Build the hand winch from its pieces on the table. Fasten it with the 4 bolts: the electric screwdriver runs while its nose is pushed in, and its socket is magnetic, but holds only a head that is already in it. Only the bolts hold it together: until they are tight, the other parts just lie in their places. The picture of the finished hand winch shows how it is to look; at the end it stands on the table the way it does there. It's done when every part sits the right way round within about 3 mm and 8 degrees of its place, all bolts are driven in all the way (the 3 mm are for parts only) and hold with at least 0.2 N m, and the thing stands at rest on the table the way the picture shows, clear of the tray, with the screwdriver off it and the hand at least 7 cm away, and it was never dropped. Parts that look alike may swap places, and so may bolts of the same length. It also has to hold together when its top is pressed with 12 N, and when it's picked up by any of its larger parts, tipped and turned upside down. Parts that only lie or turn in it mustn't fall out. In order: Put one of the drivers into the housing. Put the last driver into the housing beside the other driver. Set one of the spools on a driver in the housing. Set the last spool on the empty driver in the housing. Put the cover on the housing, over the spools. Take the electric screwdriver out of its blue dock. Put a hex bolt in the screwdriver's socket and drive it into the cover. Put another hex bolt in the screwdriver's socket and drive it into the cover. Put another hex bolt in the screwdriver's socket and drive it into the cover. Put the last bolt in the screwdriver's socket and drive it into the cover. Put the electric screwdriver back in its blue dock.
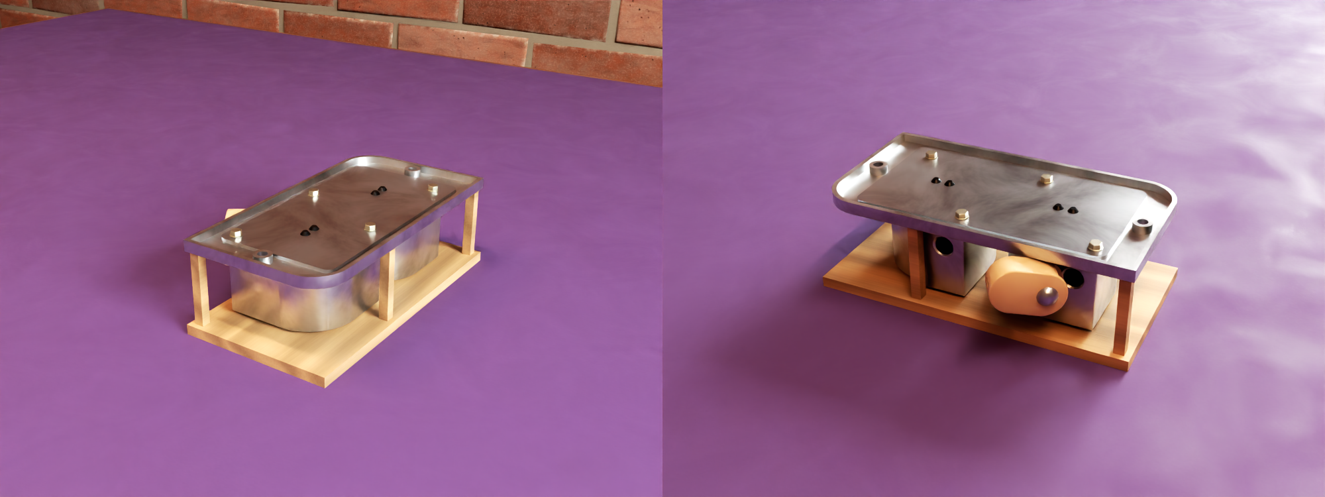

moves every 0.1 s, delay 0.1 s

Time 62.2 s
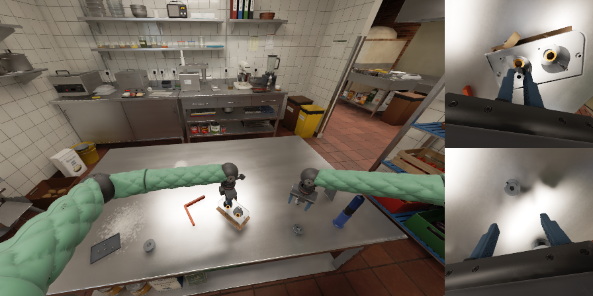C536 R600682367500600500584500446072e682570288 L507676368501600499533499405017e385609334

L500504499
L500505499501500501500
L499504499500500502500
L499504498
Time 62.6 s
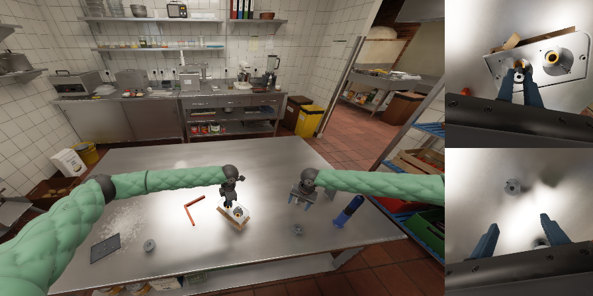C536 R600682367500600500584500446072e682570288 L507679369500600500533500405017e386610333

L499504498499500502500
L499504499499500503500
L499503500499500505500
L499503500498500507500
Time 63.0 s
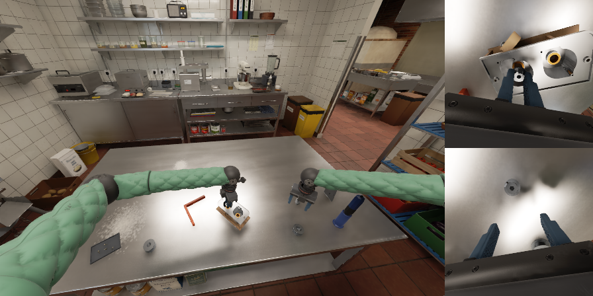C536 R600682367500600500584500446072e682570288 L507681368497600498533499405017e388611334

L500503499497500509500
L500503499497500509500
L500502499498500506500
L500501499499500503500
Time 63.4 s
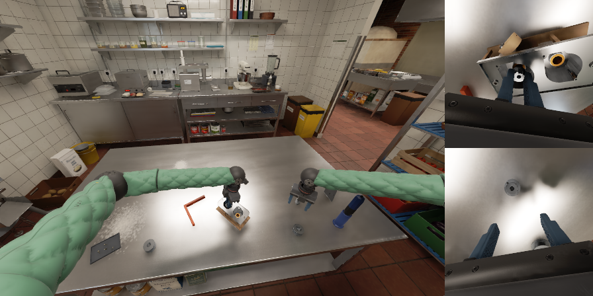C536 R600682367500600500584500446072e682570288 L507683368484599494533499406017e394610337

L499501499
L500501499e507499503
L502501499
L503501500501500499500
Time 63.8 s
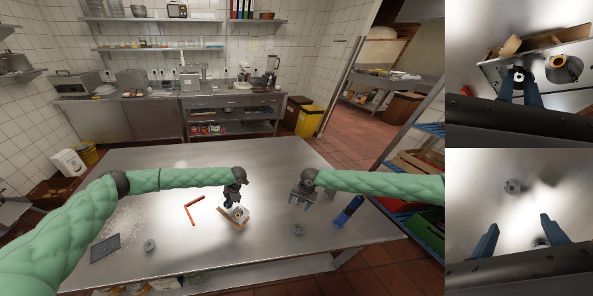C536 R600682367500600500584500446072e682570289 L507684369482598493533499406017e396609338

L502500500501500497500
L500499499502500495500
L499499499502500494500
L499499499502500493500
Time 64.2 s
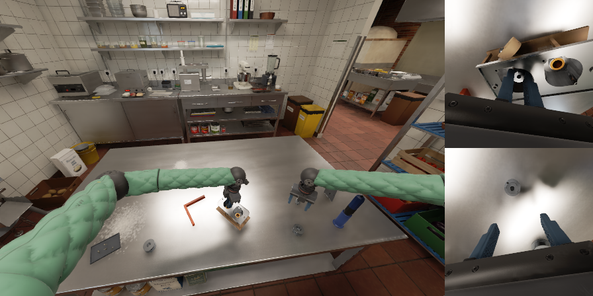C536 R600682367500600500584500446072e682570288 L508685369487599495533500405017e395609338

L499499499502500493500
L498500498502500494500
L498501498502500494500
L498501498502500496500
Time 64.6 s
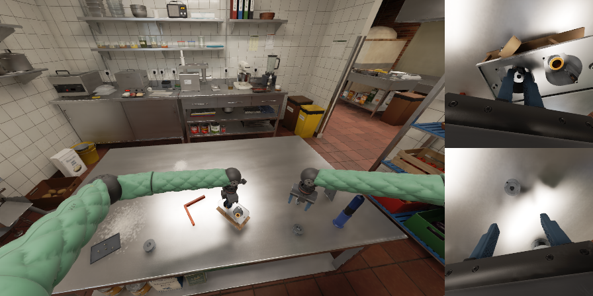C536 R600682367500600500584500446072e682570288 L508685369497600498533499405017e390612335

L498501498501500497500
L498502498
L498504498
L498506498
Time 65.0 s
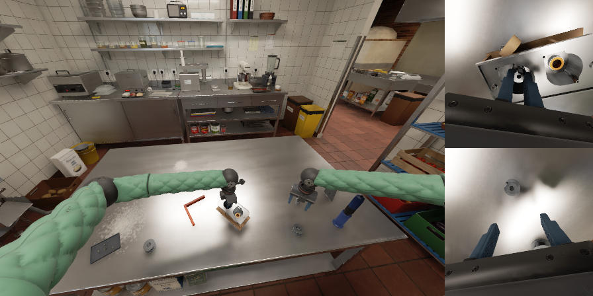C536 R600682367500600500584500446072e682570289 L507685369501600500533500405017e387613333

L498507498
L498505498
L498503498
L499502498
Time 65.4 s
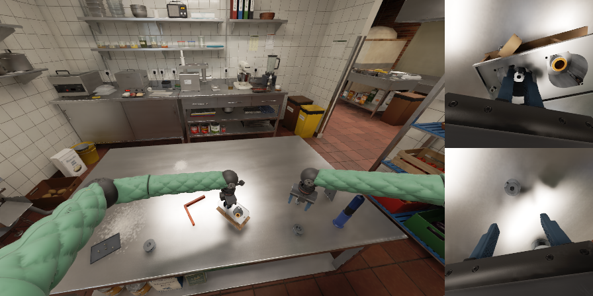C536 R600682367500600500584500446072e682570289 L507687369501600500533499405017e387614332

hold
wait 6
L499502498500500500514
L499501498500500500508
L499500498
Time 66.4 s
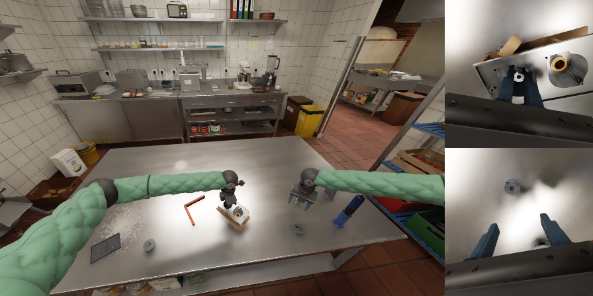C536 R600682367500600500584500446072e682570289 L507688369501600500533500405017e387614332

hold
L499498499
hold
hold
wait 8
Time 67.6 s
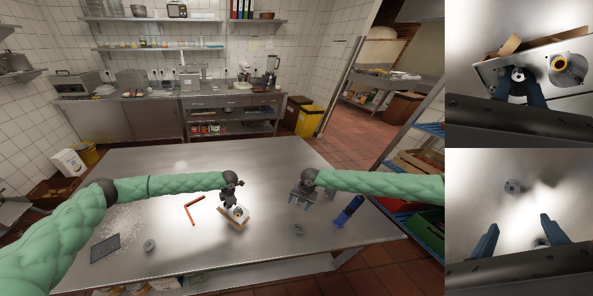C536 R600682367500600500584500446072e682570288 L507688368501600500533499405025e387614332

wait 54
R500498499500499499475 L499498499
R501498501500496499500 L499496499
R503499506500489500461 L500490499
R508499512500477500500 L500480498
R512500517500468500500 L497474497
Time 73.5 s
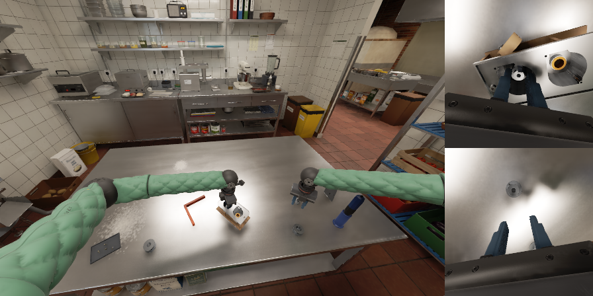C536 R601682368500600500588500452032e682570289 L507686368501600500533499405025e387613332

R513500519501464500500 L490476495
R512502517501467500500 L481481490e484489497
R508505511500478499500 L469490484
R504507506500488499500 L460497480500500500520
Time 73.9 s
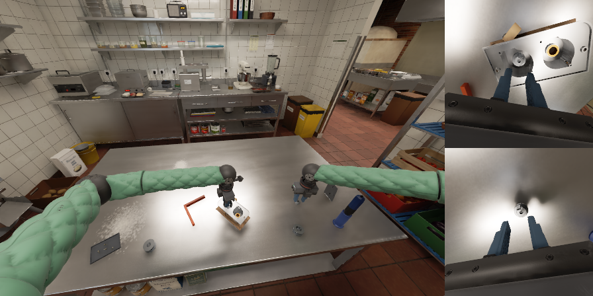C536 R605683375500600500600500495032e681570291 L504677367501600500533500405025e381608332

R501508502500494500500 L454501477
R500507500500497500500 L454502476500500500526
R500506500 L454502476e462495475
R500504500e495501509 L453502477499500500506
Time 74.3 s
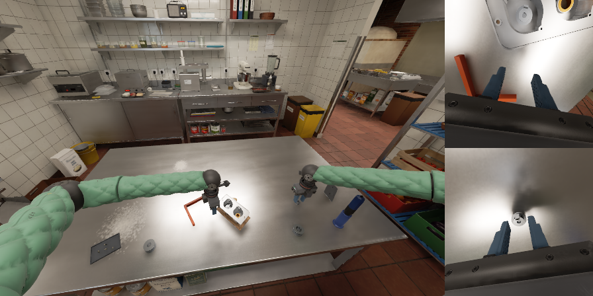C536 R608687378500600500599500513032e680572293 L485677357501600500533500405051e364607322

R500502499 L452502477
L453503477500500500505
L452504475
R499498499 L454502476500500500506
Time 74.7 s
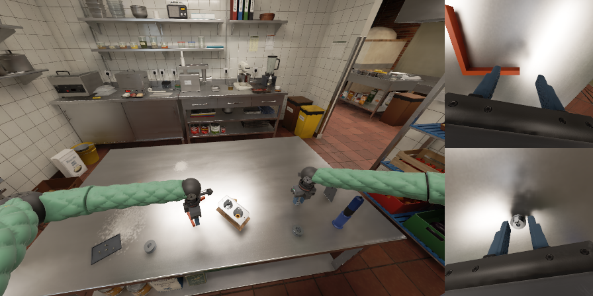C536 R608691378500600500599500513032e680573294 L464680347501600500533499405062e346605307

L453502476
R499499499500500500469 L453502476500499500504
L455502477
L454502477e471485463
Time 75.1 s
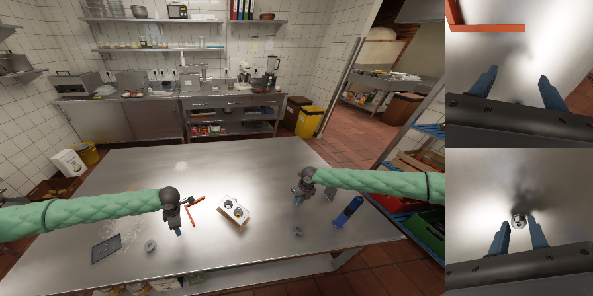C536 R608691378500600500599500513025e680573294 L445681337501600500533500406072e330600289

Re498502506 L454502477
L454502476
R500498500 L453501477
L454503477
